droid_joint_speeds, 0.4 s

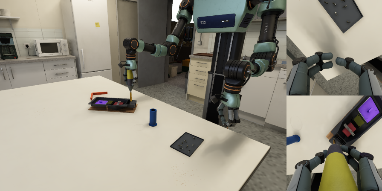R joints 26 3 77 0 -103 89, 558 -263 951, 1 -3 -100, 0 -100 3, 28, tips 0 -22 145, 12 23 146, -12 21 146. L joints 7 8 89 8 -96 56, 456 289 872, 0 -2 -100, -56 -83 1, 5, tips 0 12 130, 12 -11 130, -12 -10 131. Torso joints 868. Base. Camera 1102 527 1221, -59 -73 -35, -78 63 0

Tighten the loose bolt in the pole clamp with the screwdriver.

[0.03, 0.00, -0.06, 0.00, 0.03, 0.00, 0.90, 0.000, 0.000, 0.000, 0.000, 0.000, 0.000, 0.000, 0.000, 0.000, 0.00, 0.00, 0.00, 0.00, 0.00, 0.00, 0.96, 0.000, 0.000, 0.000, 0.000, 0.000, 0.000, 0.000, 0.000, 0.000, 0.000, 0.000, 0.000, 0.000]
